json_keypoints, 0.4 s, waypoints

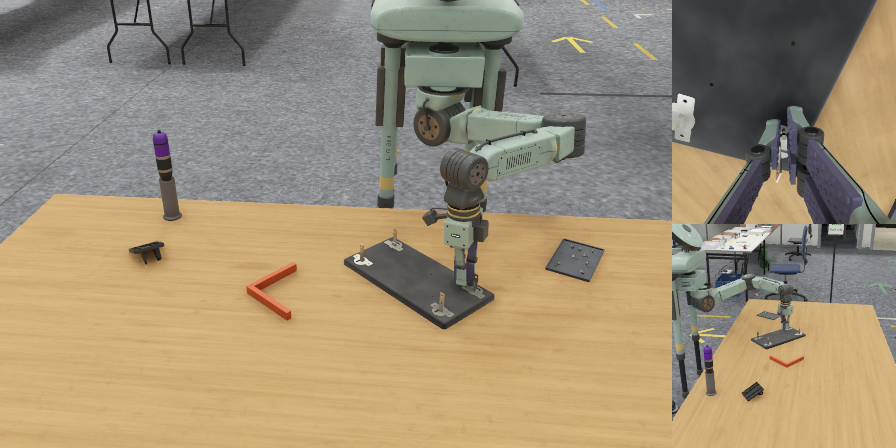R 736 36 40, 1 8 -100, -90 42 3, 6. Base. Camera 1841 -113 788, -86 -9 -50, -10 99 -1
{"arm": {"points": [735.2, 25.9, 159.4, 747.7, 30.1, 39.4, 724.2, 41.1, 40.2]}, "base": [0.0, 0.0, 0.000]}

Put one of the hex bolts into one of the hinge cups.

{"arm": {"points": [736.9, 27.6, 157.3, 746.6, 33.1, 37.4, 728.5, 41.6, 38.0]}, "base": [0.0, -0.1, 0.000]}
